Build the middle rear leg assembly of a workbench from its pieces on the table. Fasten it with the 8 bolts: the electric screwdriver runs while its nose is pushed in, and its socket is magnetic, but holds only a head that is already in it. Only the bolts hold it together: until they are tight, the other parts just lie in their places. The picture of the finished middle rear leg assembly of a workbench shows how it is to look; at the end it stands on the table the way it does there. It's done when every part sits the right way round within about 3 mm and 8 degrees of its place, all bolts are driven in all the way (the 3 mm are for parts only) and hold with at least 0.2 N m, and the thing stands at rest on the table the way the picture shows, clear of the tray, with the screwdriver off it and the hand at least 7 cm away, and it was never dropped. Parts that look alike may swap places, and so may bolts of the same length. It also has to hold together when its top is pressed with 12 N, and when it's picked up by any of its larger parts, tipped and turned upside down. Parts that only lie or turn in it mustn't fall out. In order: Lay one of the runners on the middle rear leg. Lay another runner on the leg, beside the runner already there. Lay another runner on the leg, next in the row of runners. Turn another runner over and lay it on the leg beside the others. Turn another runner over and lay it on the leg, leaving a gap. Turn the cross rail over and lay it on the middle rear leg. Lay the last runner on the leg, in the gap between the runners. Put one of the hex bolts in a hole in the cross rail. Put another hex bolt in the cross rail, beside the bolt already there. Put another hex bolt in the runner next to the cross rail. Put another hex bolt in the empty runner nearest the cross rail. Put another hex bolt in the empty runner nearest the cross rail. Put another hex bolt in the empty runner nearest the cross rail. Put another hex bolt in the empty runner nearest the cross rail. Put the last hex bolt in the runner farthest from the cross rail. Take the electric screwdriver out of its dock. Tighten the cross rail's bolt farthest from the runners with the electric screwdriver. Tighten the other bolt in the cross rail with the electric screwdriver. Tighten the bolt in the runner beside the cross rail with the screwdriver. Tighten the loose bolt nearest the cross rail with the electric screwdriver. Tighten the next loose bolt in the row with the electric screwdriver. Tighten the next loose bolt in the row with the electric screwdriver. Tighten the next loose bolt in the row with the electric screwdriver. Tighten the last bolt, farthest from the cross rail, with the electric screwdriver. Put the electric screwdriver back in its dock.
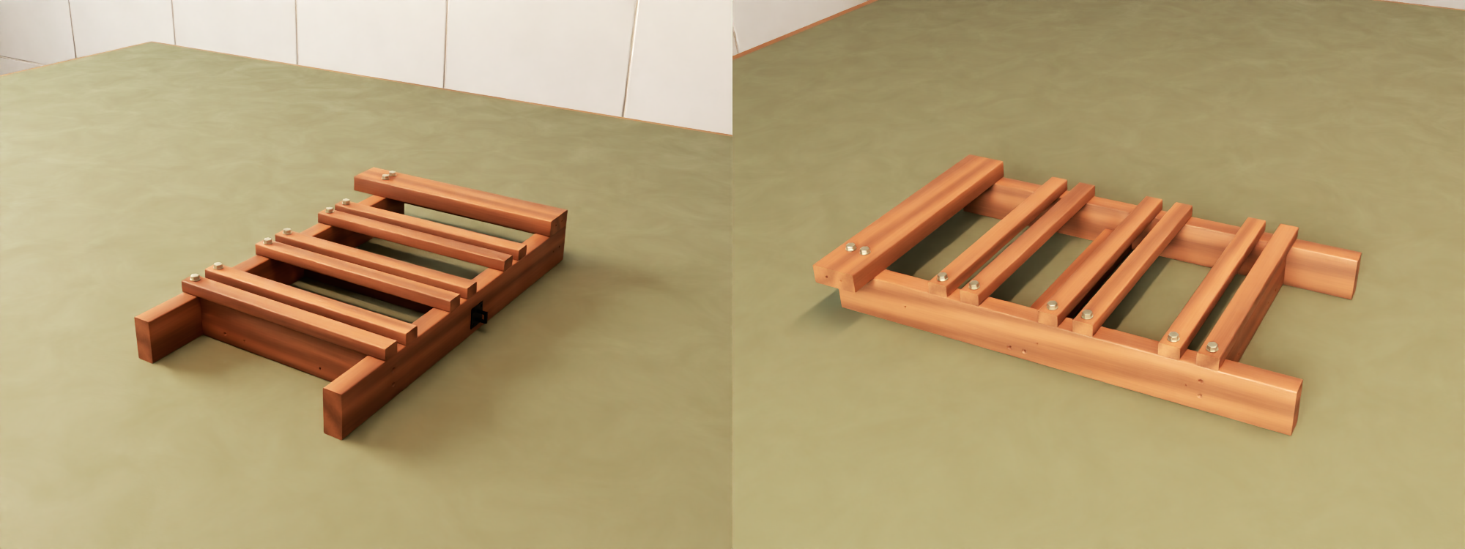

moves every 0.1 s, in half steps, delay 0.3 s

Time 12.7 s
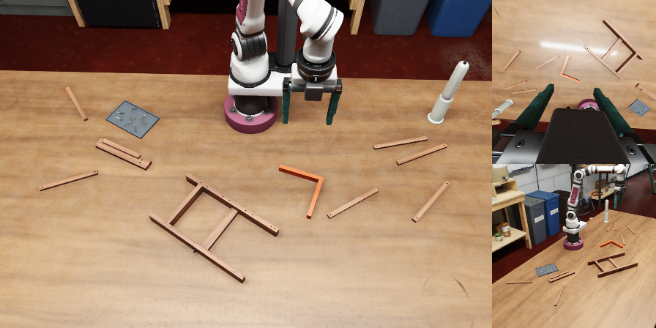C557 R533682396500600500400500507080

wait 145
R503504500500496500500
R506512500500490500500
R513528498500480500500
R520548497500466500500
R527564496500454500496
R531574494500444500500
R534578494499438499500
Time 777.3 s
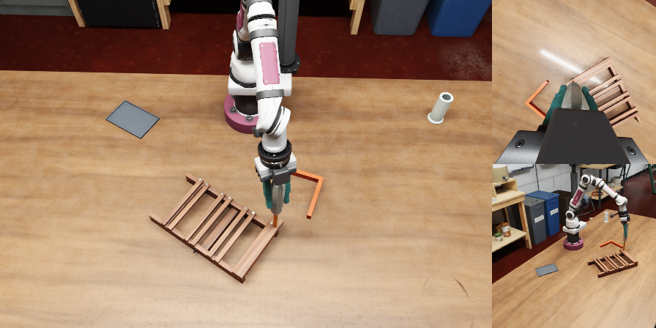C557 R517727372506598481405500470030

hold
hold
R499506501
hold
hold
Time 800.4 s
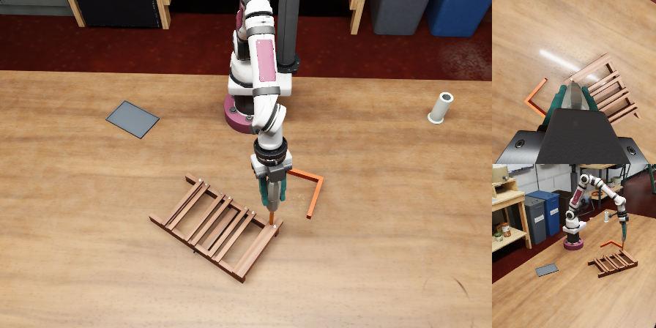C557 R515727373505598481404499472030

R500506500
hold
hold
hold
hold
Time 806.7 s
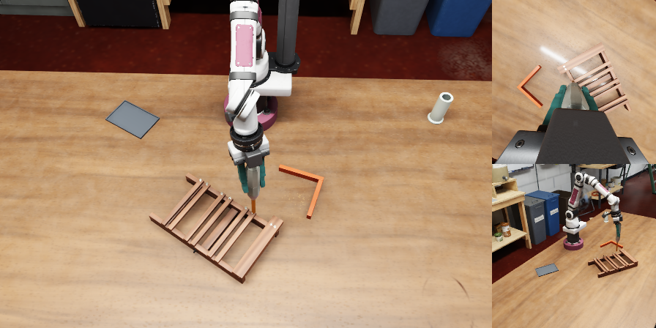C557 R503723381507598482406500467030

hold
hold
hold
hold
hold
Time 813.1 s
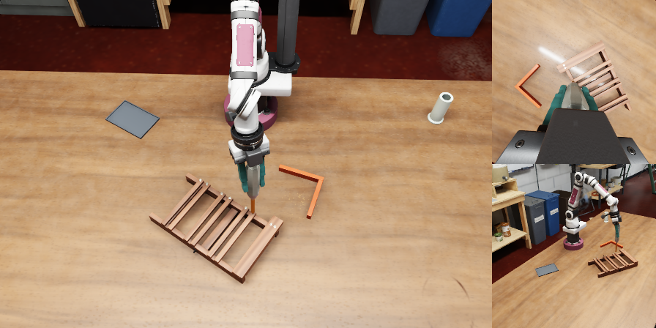C557 R503725382506598480406499467030

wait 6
R500500500
R500502500
R500504500
hold
hold
R500500500
hold
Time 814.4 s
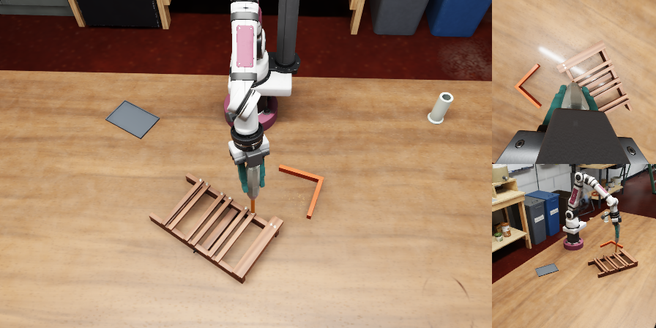C557 R503726382506598480406499467030

R500500497
R500502497
R499504499
hold
R500504500
hold
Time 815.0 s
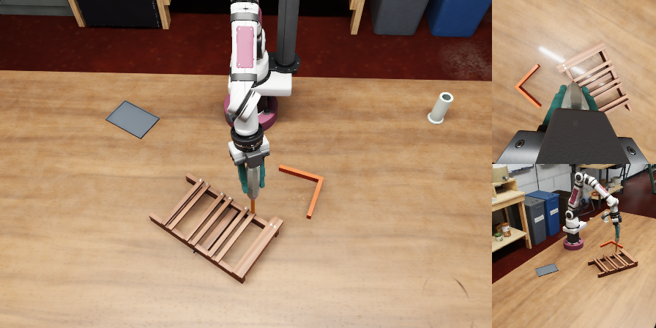C557 R503726382506598481406499467030

R501504499
hold
R500504500
hold
R500506500
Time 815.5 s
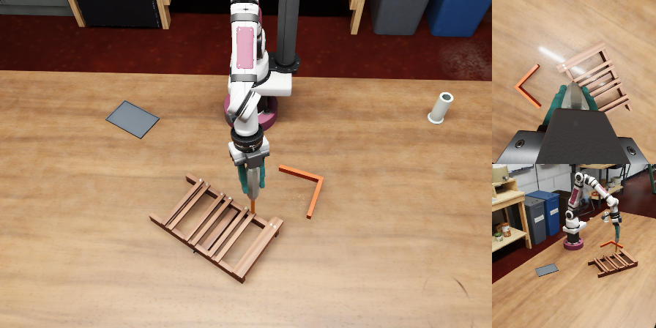C557 R503726382506598481406499467030

hold
hold
R500504500
hold
hold
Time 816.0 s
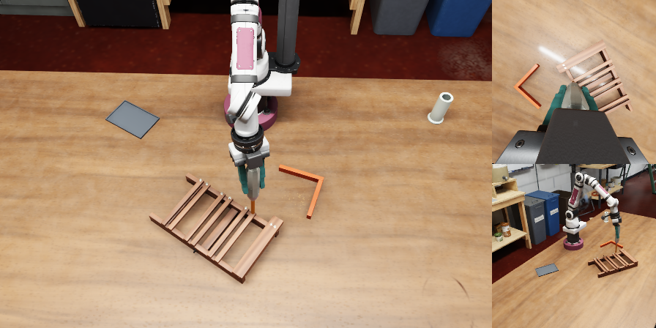C557 R503727382506598481406499467030

R500504500
hold
R500506500
hold
R500506500
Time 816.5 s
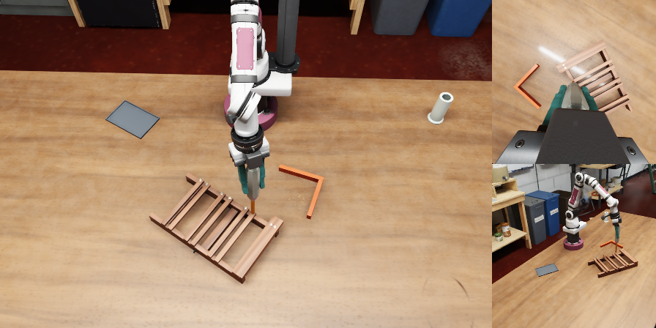C557 R503727382506598481406499467030

R500506500
hold
R500506500
hold
hold
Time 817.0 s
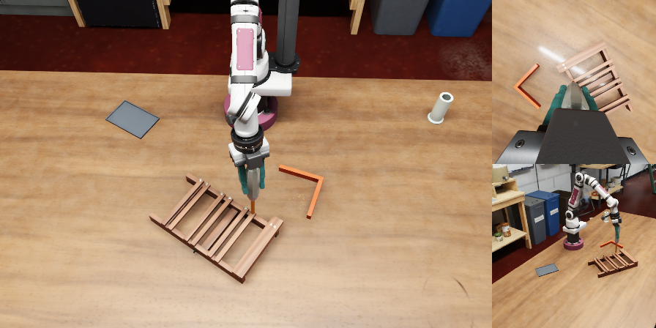C557 R503727382506598481406499467030

hold
hold
hold
hold
hold
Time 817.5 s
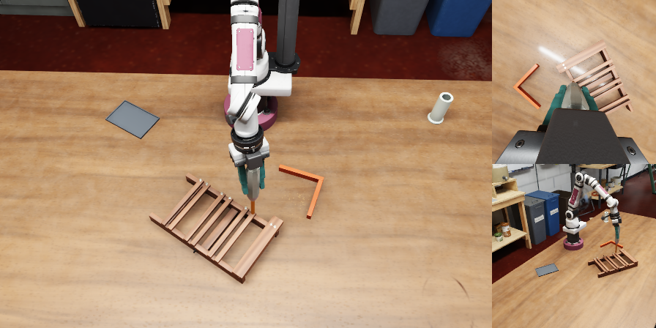C557 R503727382506598481406499467030

hold
hold
hold
hold
hold
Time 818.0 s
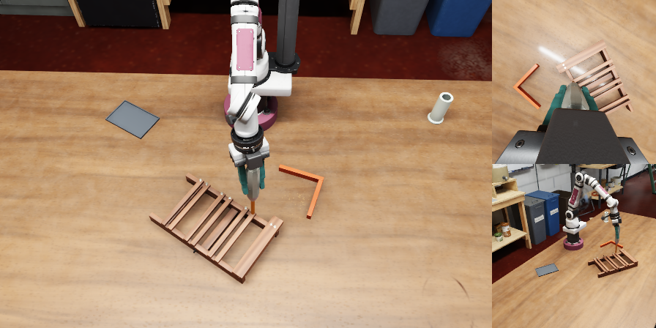C557 R503727382506598481406499467030

hold
hold
hold
hold
hold
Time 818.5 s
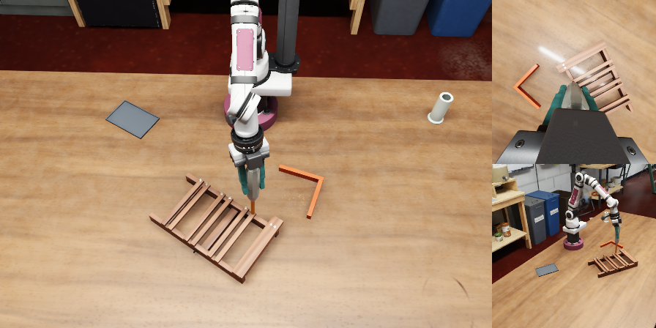C557 R503728382506598481406499467030

hold
hold
hold
hold
hold
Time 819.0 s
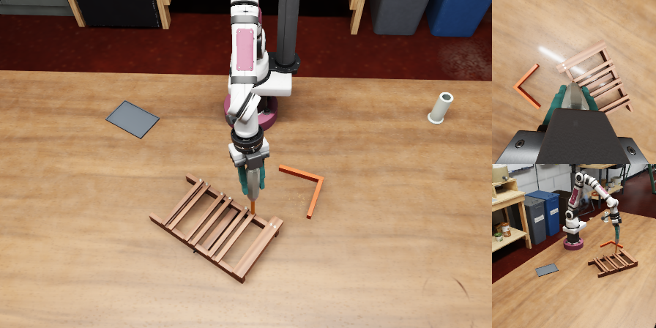C557 R503728382506598481406499467030

hold
hold
hold
hold
hold
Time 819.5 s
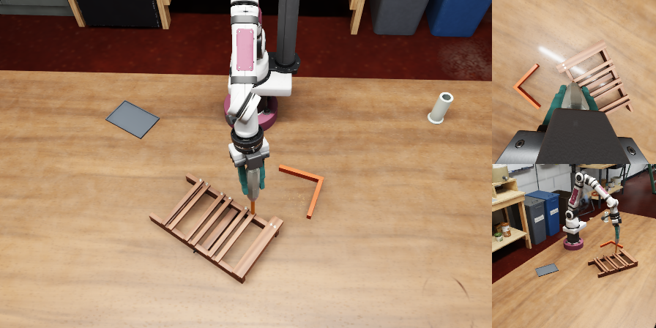C557 R503728382506598481406499467030

hold
hold
hold
hold
hold
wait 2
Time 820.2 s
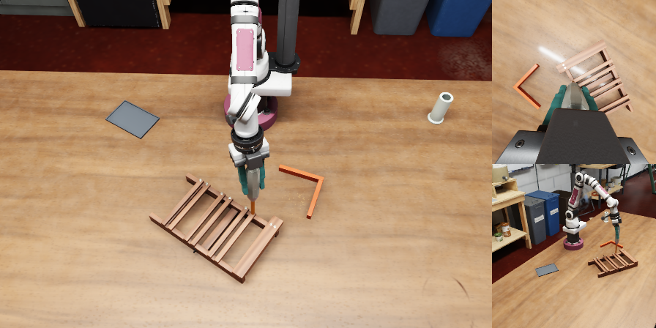C557 R503728382506598481406499467030

hold
hold
hold
hold
hold
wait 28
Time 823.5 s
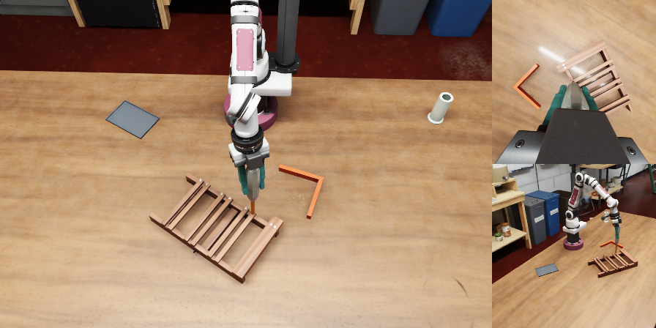C557 R503728382506598481406499467030

hold
hold
hold
hold
hold
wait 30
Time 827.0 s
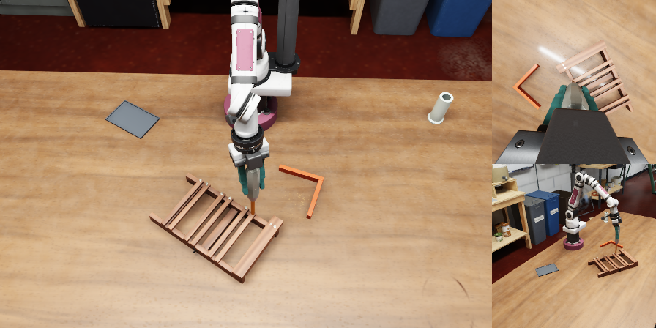C557 R503728382506598481406499467030

hold
hold
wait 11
R500504500
hold
R500506500
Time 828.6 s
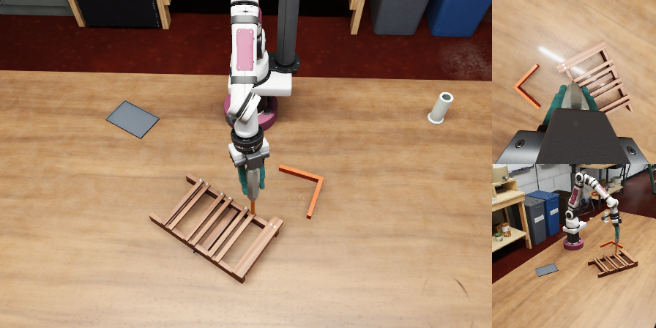C557 R503728382506598481406499467030

hold
hold
hold
R501504499
hold
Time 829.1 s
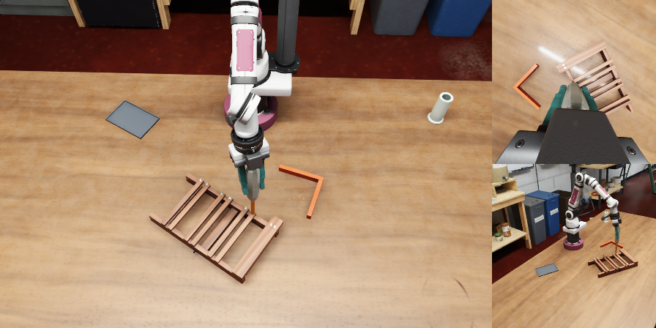C557 R503728382506598481406499467030

hold
hold
hold
hold
R499502499
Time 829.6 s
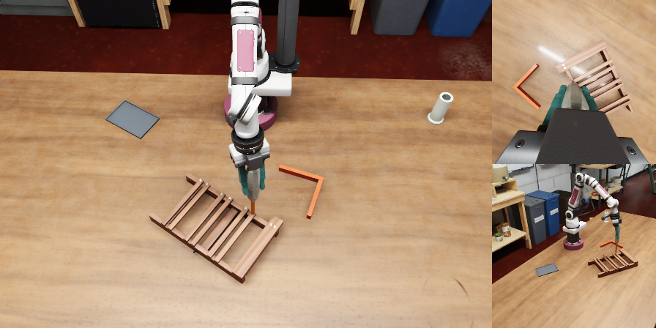C557 R503728382505598481406499467030

R499504499
hold
R500504500
hold
hold
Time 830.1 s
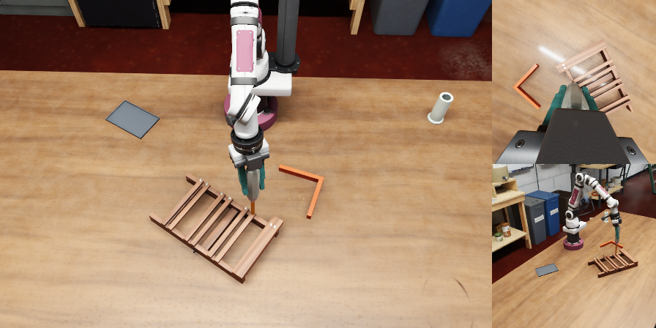C557 R503728382506598481406499467030

hold
hold
hold
hold
hold
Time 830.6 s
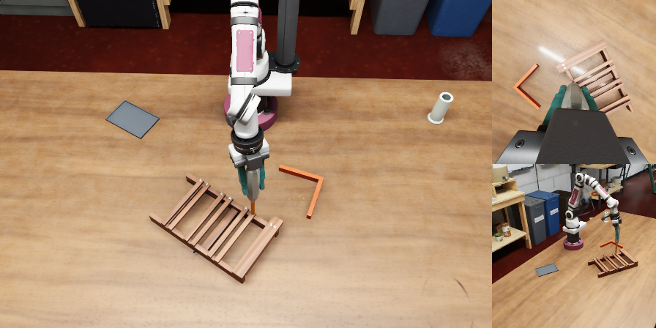C557 R503728382506598481406499467030

R500504500
hold
hold
hold
hold
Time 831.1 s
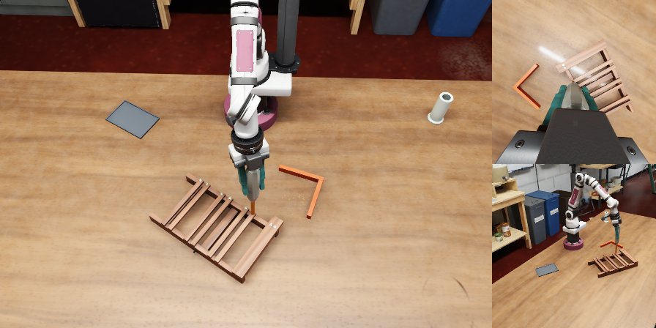C557 R503728382506598481406499467030

hold
hold
hold
hold
hold
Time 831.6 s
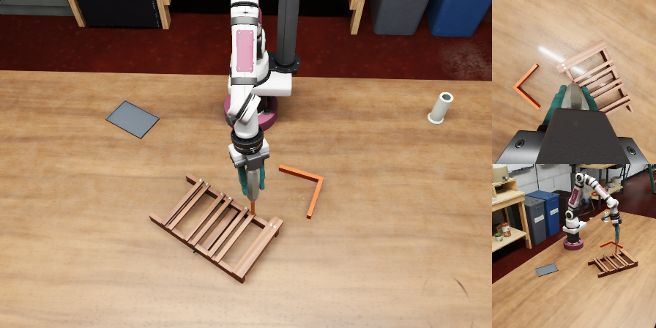C557 R503728382506598481406499467030

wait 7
R500504500
R500506500
hold
hold
hold
hold
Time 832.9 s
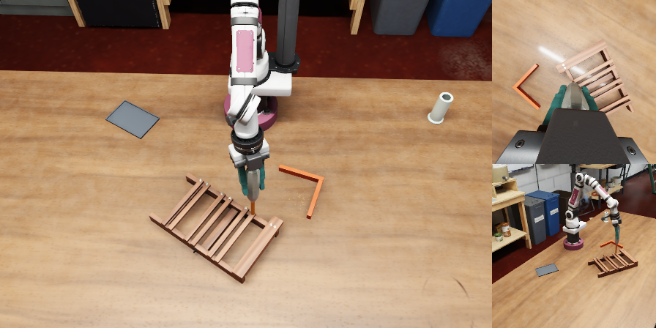C557 R503728382506598481406499467030

hold
hold
R501504499
hold
hold
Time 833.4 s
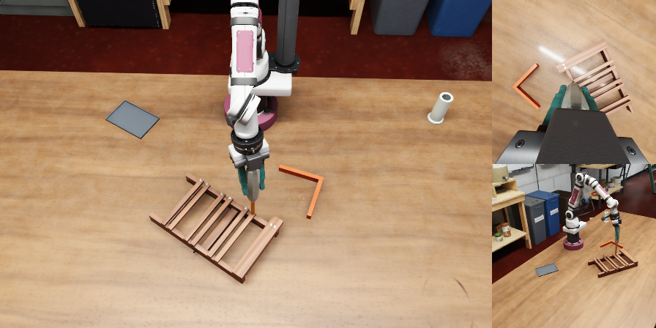C557 R503728382506598481406499466031

hold
hold
hold
hold
hold
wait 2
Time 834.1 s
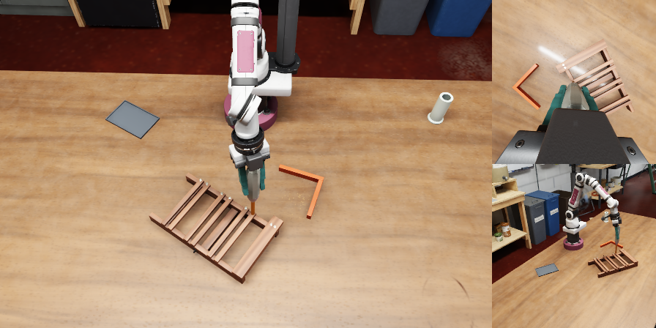C557 R503728382505598481406499467031

hold
R500504500
R499502499499500499500
R496500499500500497500
R491500497501500493500
R487498496503500489500
R482500493504500484500
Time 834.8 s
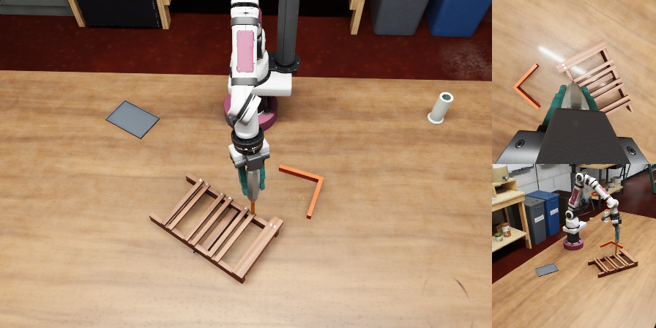C557 R503728382506598481406499467031

R477502492506500480500
R473502490507502479500
R472504489507502479500
R469506489507500479500
R466508489507500479500
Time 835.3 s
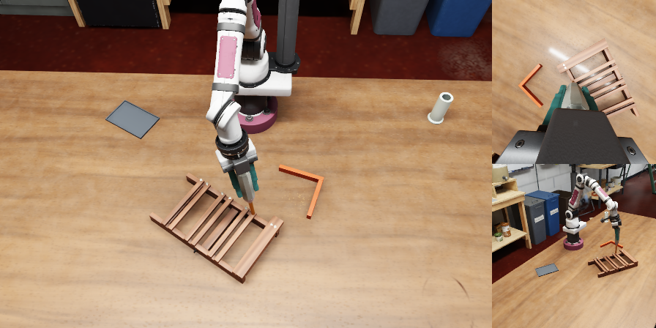C557 R499728380518597485407513466030

R466508489508502480500
R470506490506502483500
R482500493503500489500
R491492497
R503484500499500504500
